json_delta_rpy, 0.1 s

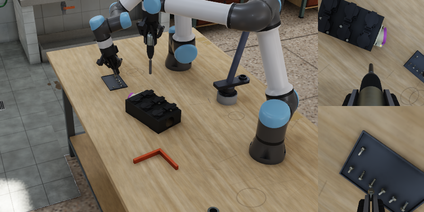R 445 -377 829, -27 12 -96, 53 -81 -25, 2. L 344 -165 1076, 0 2 -100, 64 -77 -1, 34. Camera 1084 1538 1946, -35 -76 -55, -91 41 2

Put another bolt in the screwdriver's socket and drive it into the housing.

{"right": {"position": {"x": -1.3, "y": 5.1, "z": 1.2}, "rotation": {"roll": 2.4, "pitch": 0.8, "yaw": 3.2}, "grip": 0.00}, "left": {"grip": 0.28}}
